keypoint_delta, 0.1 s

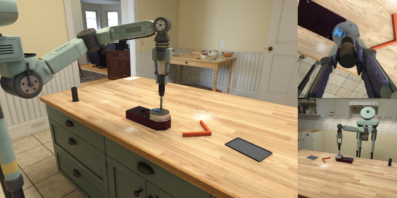R 60 224 952, 0 100 0, 96 0 -28, 29. Base. Camera 1222, 0 32 95, 100 1 0

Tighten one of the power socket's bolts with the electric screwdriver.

R501504501527501491471501507 B500500500
